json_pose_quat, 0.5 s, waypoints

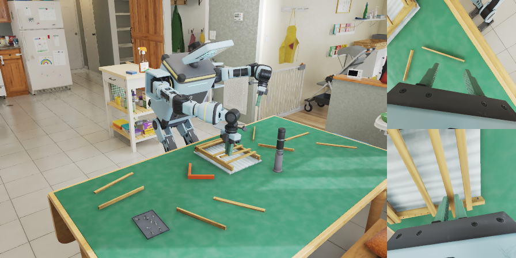R 680 -210 70, -1 -8 -100, 100 -5 0, 15. L 443 307 183, 6 -33 -94, -63 72 -30, 59. Base. Camera 1703 -1288 804, -72 59 -37, 63 77 0
{"right": {"position": [0.680, -0.210, 0.070], "rotation": [0.028, 0.723, 0.690, -0.031], "gripper": 0.015}, "left": {"position": [0.443, 0.307, 0.183], "rotation": [0.029, 0.333, -0.927, 0.170], "gripper": 0.059}, "base": [0.000, 0.000, 0.000]}

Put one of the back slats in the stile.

{"right": {"position": [0.679, -0.210, 0.067], "rotation": [0.028, 0.723, 0.689, -0.032], "gripper": 0.000}}
